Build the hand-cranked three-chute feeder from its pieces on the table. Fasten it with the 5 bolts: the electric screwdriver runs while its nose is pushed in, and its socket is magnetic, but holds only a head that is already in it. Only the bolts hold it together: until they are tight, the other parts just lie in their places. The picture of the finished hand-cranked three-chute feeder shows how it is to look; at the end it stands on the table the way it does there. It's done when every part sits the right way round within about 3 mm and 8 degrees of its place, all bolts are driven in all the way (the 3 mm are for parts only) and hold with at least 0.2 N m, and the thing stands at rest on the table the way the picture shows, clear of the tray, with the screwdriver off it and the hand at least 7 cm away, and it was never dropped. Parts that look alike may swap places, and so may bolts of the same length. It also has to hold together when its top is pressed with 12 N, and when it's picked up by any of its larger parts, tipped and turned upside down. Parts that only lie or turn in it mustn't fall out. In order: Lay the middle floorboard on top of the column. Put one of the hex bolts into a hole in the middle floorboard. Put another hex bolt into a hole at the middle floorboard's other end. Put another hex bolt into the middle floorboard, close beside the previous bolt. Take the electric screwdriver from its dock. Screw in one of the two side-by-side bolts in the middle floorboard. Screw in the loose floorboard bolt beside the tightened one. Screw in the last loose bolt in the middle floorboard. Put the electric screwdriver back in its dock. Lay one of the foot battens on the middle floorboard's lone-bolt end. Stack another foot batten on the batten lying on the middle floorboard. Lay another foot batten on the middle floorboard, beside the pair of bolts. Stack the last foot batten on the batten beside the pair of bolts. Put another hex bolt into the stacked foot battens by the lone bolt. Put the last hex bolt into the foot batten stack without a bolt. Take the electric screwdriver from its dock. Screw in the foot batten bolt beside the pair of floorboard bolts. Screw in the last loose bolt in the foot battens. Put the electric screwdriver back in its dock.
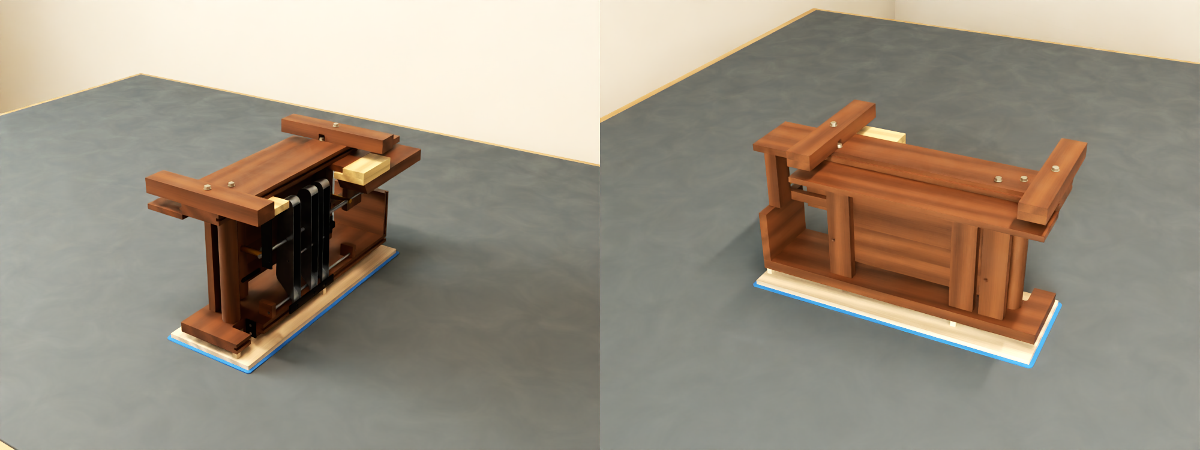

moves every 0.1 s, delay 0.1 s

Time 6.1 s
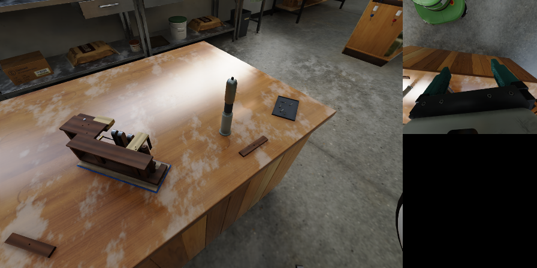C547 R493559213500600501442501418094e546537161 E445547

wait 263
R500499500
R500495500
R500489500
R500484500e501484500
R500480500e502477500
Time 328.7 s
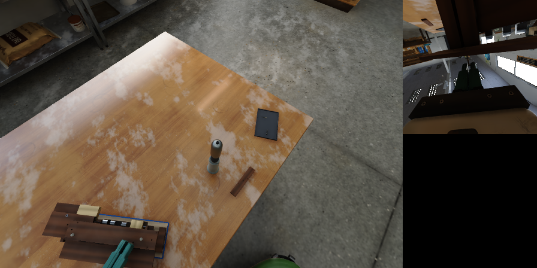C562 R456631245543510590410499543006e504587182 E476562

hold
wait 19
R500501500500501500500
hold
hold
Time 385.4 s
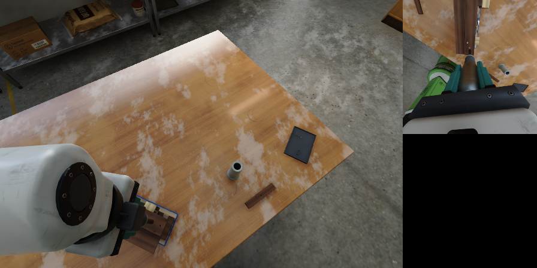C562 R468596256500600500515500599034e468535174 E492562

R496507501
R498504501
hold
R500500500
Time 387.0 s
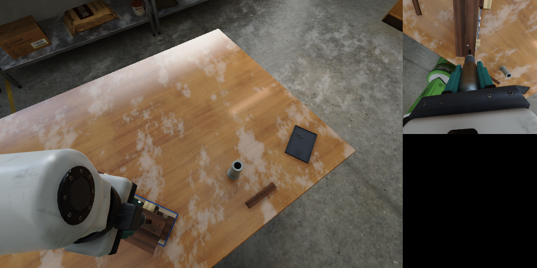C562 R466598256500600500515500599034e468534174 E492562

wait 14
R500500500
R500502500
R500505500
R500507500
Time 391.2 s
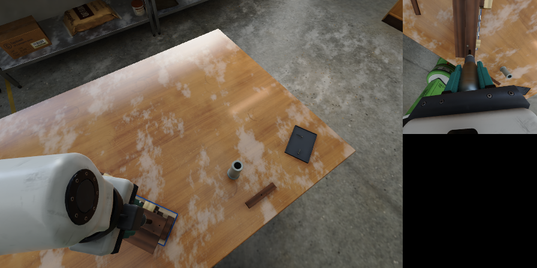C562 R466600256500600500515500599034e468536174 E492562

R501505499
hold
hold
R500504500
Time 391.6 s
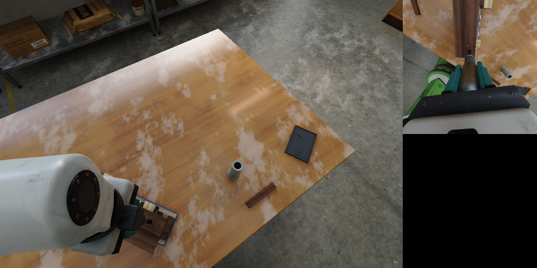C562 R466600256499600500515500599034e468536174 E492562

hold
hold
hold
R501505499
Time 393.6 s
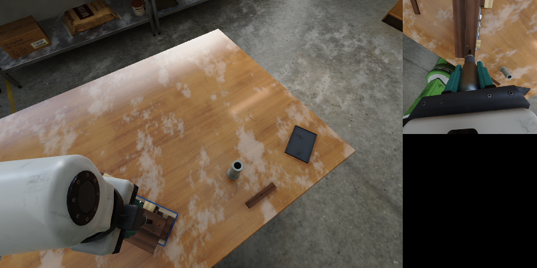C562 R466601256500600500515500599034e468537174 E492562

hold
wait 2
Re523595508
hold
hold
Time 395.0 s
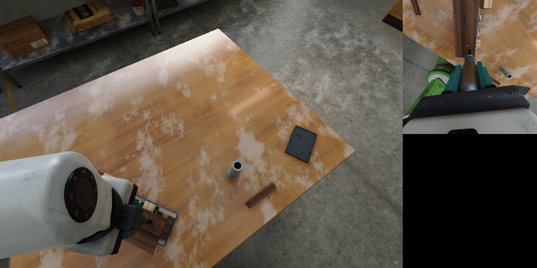C562 R466600256500600501515499599034e473557175 E492562

R500488500e494483500
R499490501e495484500
R497494500e496485499
R494497499
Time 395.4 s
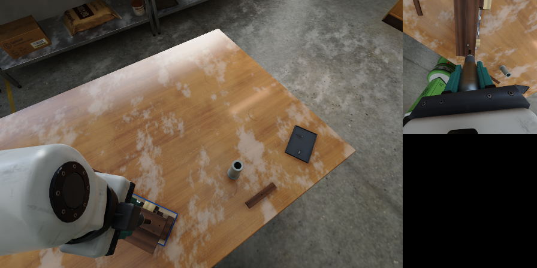C562 R466596256500600500515500599034e471550175 E492562

R489498499
R487499499e499495500
R490502499
R495503500500500501500
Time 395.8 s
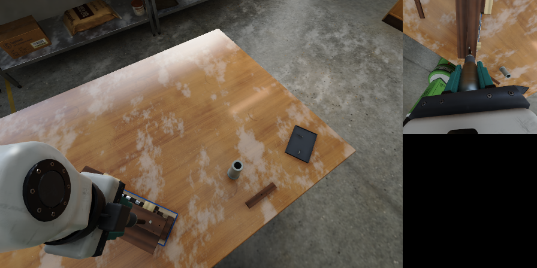C562 R462595256500600500515500599034e470547175 E492562

R498502500
hold
hold
hold
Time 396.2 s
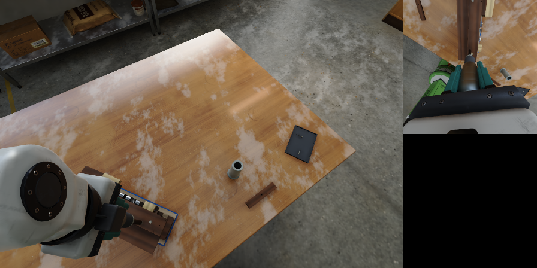C562 R460596256499600500515500599034e470547174 E492562

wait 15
R501500500
R502501501
hold
R501500500
hold
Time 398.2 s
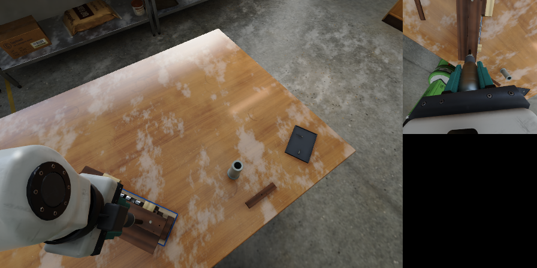C562 R461597256499600500515500599034e470548175 E492562

hold
hold
hold
R500500500
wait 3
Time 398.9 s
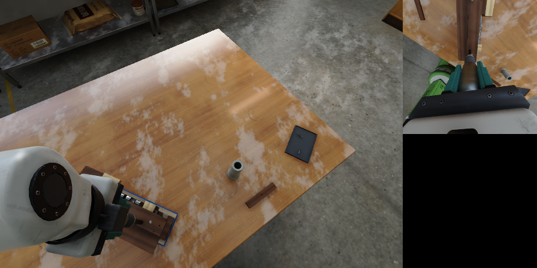C562 R461597256499600500515500599034e470548175 E492562

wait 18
R500501500
R500503500
R501505500
R501505500
R501506500
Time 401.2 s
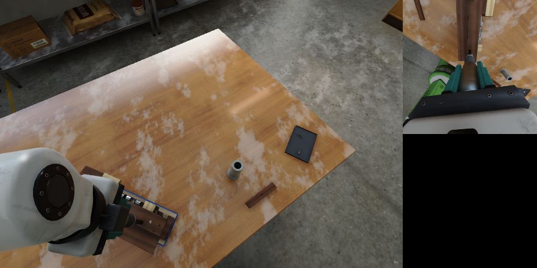C562 R461598256499600500515500599034e471549175 E492562

R500505500
hold
hold
hold
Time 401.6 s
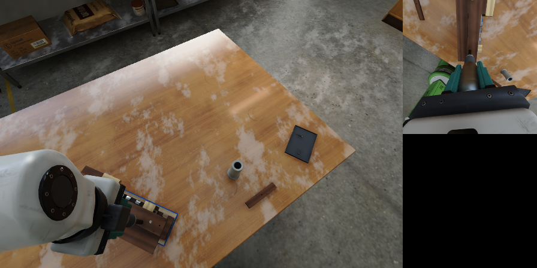C562 R461599256499600500515500599034e471549175 E492562

hold
hold
hold
hold
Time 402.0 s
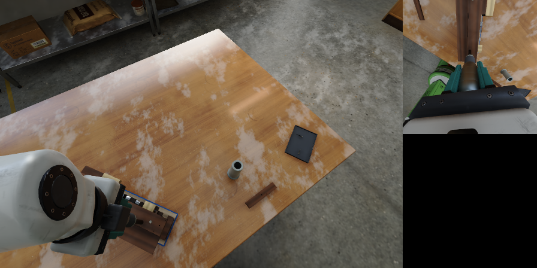C562 R461599256499600500515500599034e471549175 E492562

Re505517502
hold
hold
hold
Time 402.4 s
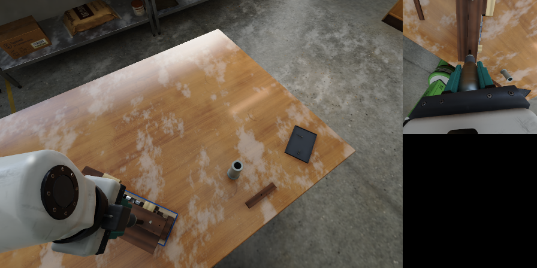C562 R461600256499600500515500599034e472553175 E492562

R500501499
R500500499
R500502499
R500504500
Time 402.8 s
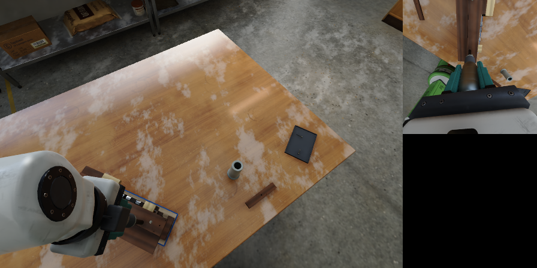C562 R461599256499600500515500599034e472553175 E492562

R500504500
hold
R500504500
hold
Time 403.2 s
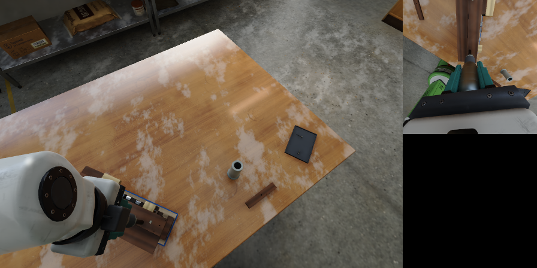C562 R461600256499600500515500599034e472554175 E492562

R500504500
hold
R500504499
hold
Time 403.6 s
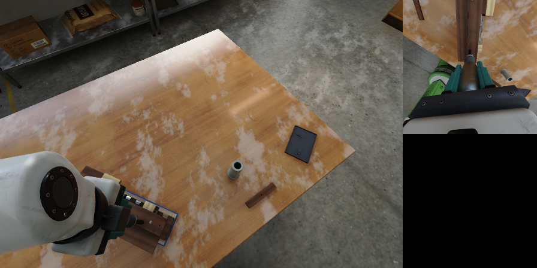C562 R461600256499600500515500599034e472554175 E492562

R500504500
R500504500
hold
R500504499
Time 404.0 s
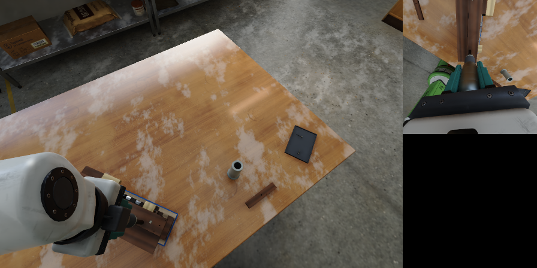C562 R461600256499600500515500599034e472554175 E492562

hold
R500504500
R500505500
hold
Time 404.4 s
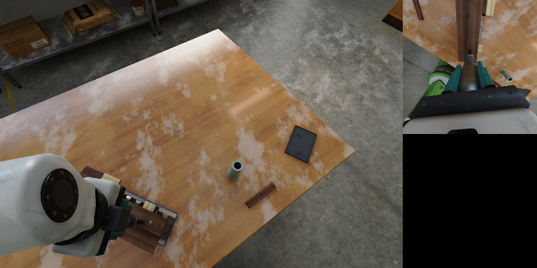C562 R461601256499600501515500599034e472554175 E492562

R500504500
hold
hold
hold
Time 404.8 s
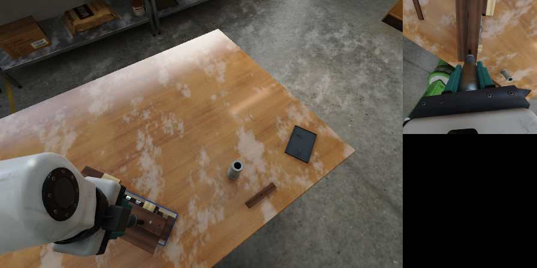C562 R461601256499600500515500599034e472554175 E492562

R500504499
hold
hold
R500504500
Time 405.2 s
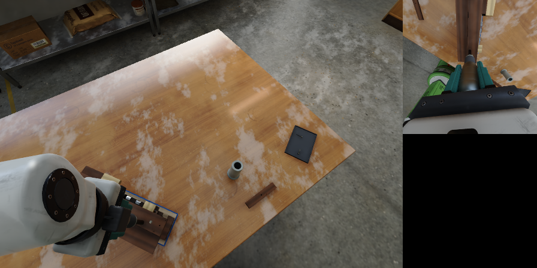C562 R461601256499600501515500599034e472554175 E492562

hold
hold
R500504500
hold
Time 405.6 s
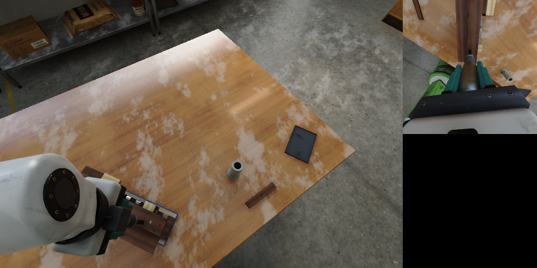C562 R461601256499600500515500599034e472554175 E492562

hold
R500504499
hold
hold
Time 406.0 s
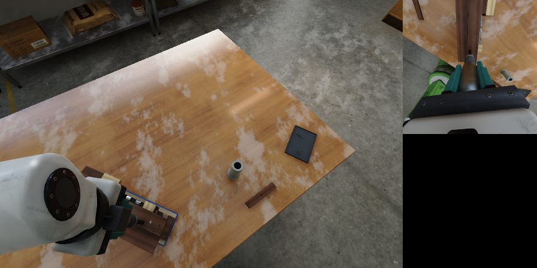C562 R461601256499600500515500599034e472554175 E492562

hold
R500505500
hold
hold
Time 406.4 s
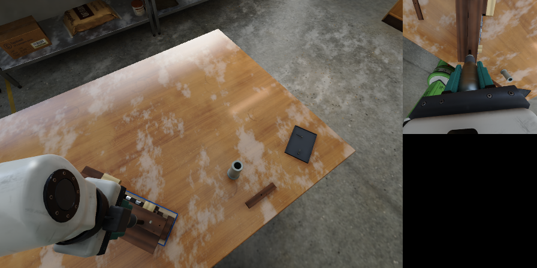C562 R461601256499600500515500599034e472554175 E492562

hold
hold
Re516549512
hold
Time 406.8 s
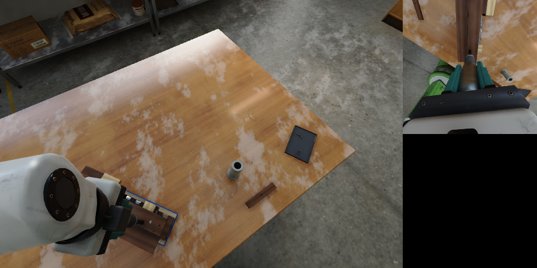C561 R461601256499600500516500599034e472554175 E492562

hold
R500505499
hold
hold
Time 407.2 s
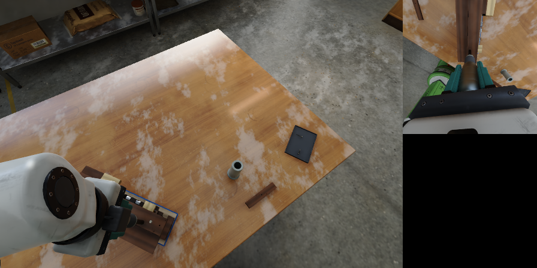C562 R461601256499600501515500599034e476566178 E492562

R500502500
R500490500e492481498
R497479501e485464496
R488479504e484461500
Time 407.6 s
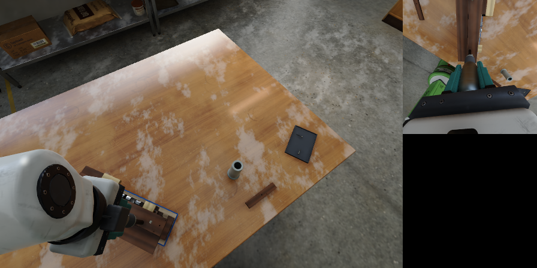C562 R461598256499600500515500599034e475563178 E492562

R477485509e485463506
R465491514e483459512
R457492517500500500500e484463518
R456492518
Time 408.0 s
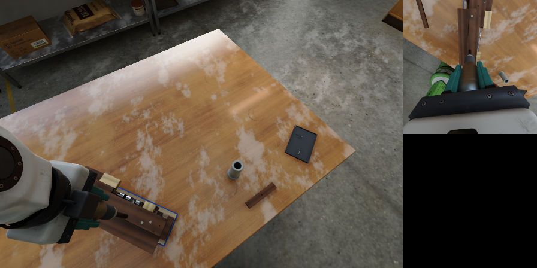C562 R449593260499600499515501599034e468546180 E492562

R457494518
R456498519
R458501519e491492531
R470505513
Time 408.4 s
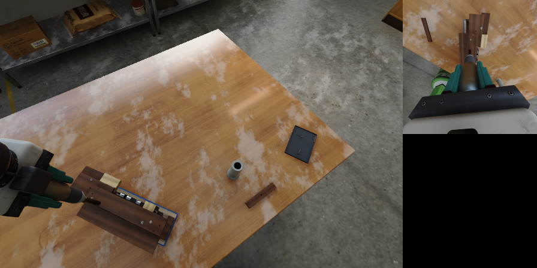C562 R430592268500600500515500599034e463540191 E492562

R483509507
R493509502
R498507500
hold
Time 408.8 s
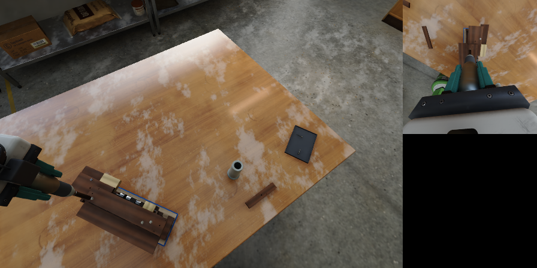C562 R424595271499600500515501599034e462540198 E492562

R500500499
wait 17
R500499500
R500501500
R500503501
hold
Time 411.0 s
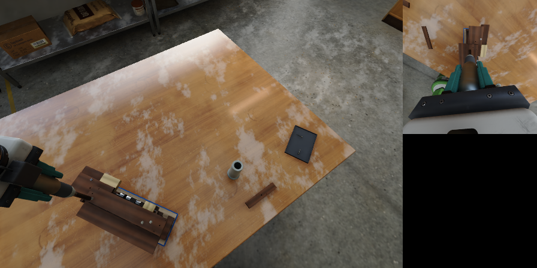C562 R423596271499600500515500599034e462541198 E492562

R500501500
hold
R501500499
R501500500
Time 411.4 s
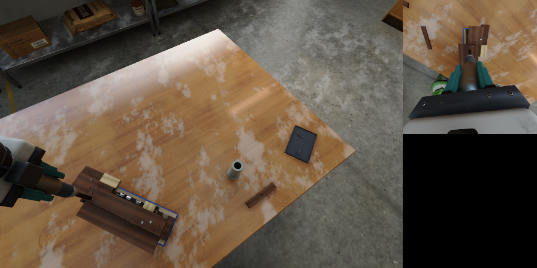C562 R423598271499600500515500599034e462541198 E492562

hold
R500500500
hold
R500501500
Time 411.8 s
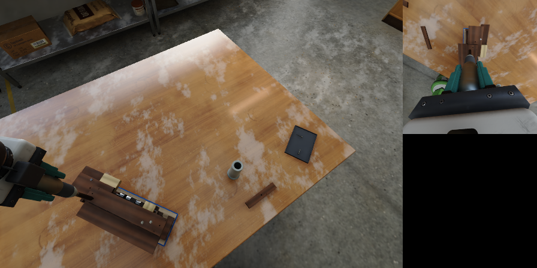C562 R424598271499600500515500599034e462542198 E492562

hold
hold
hold
hold
hold
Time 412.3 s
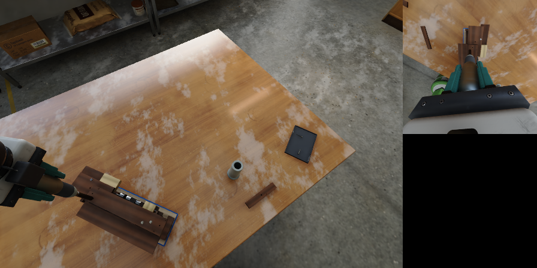C562 R424598271499600500515500599034e462542198 E492562

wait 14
R500502500
R500504500
R500505500
R500505500
hold
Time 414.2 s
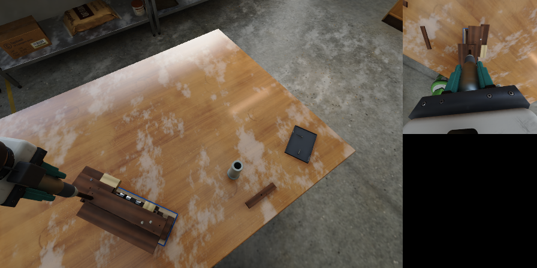C562 R423599271499600500515500599034e462542198 E492562

R500504499
R500505499
hold
hold
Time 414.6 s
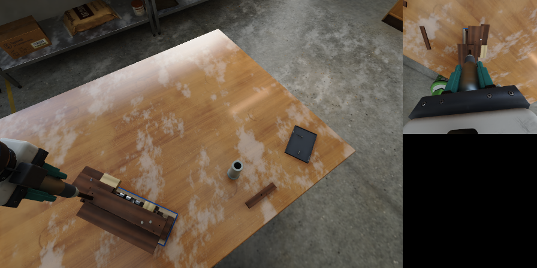C562 R424599271499600500515500599034e462543198 E492562

hold
hold
hold
hold
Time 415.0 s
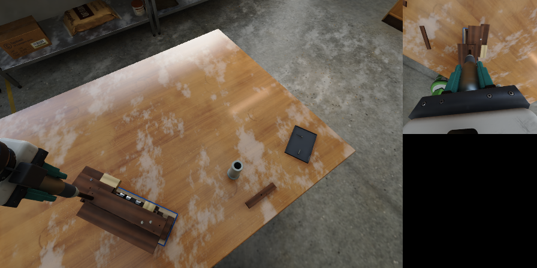C562 R424599271499600500515500599034e462543198 E492562

Re504523503
hold
hold
R500501499
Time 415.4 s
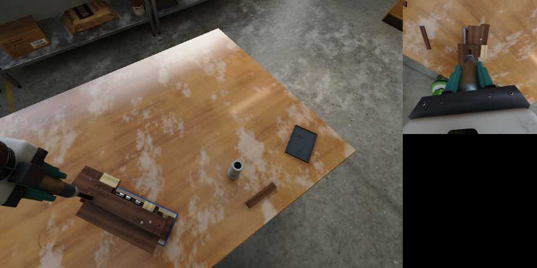C562 R424599271499600500515500599034e463547199 E492562

R500501500
R501502500
R501504500
hold
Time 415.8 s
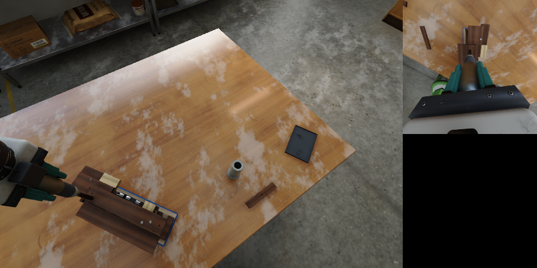C562 R424599271499600500515500599034e463547199 E492562

R500504499
R500504499
R500505499
hold
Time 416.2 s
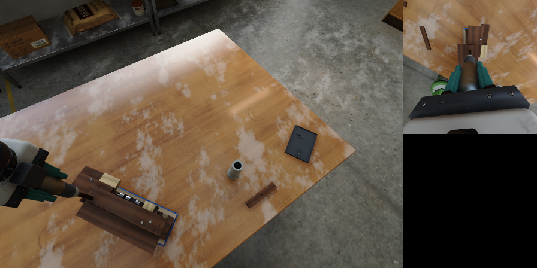C562 R424599271499600500515500599034e463548199 E492562

hold
R500504500
R500505500
hold
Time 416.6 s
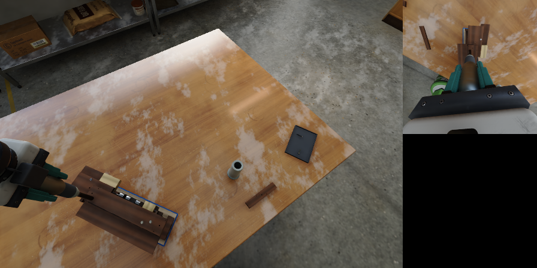C562 R424600271499600500515500599034e463548199 E492562

hold
hold
R501505499
hold
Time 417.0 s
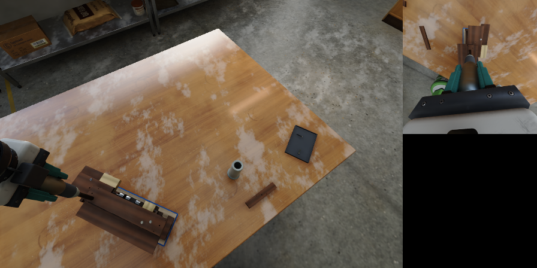C562 R424600271499600500515500599034e463548199 E492562

hold
R500505500
hold
hold
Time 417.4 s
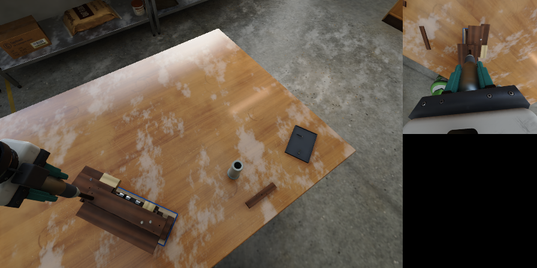C562 R424600271499600500515500599034e463548199 E492562

R500505499
hold
hold
hold
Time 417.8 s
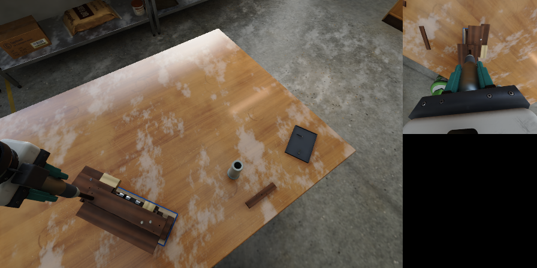C562 R424600271499600500515500599034e463548199 E492562

R501505500
hold
hold
R500505499
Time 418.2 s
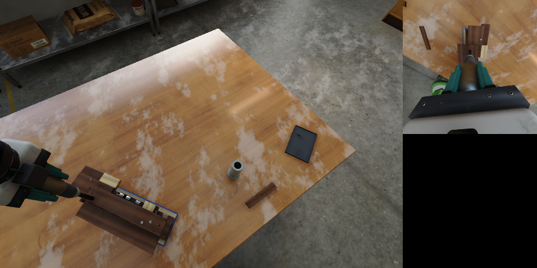C562 R424600271499600500515500599034e463548199 E492562

hold
hold
R500505500
hold
